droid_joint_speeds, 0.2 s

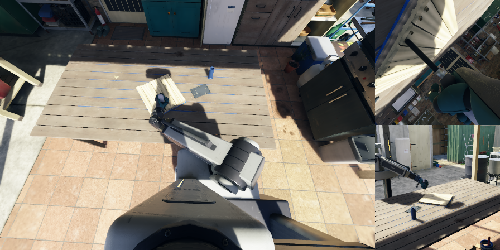R joints -56 62 24 -95 -60 20, 513 321 139, 75 -65 -6, 63 75 -20, 0, tips 35 65 102, 18 32 75, 5 29 74, -8 26 68, -20 27 69. Torso joints 690. Base. Camera 9 174 884, 36 1 -93, 3 -100 0

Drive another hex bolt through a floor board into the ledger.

[0.04, -0.02, -0.021, -0.13, 0.20, 0.06, 1.00, 0.000, 0.000, 0.000, 0.000, 0.000, 0.000, 0.000, 0.000, 0.000, 0.000, 0.000, 0.000, 0.000, 0.000, 0.000, 0.000, 0.000, 0.000, 0.00]
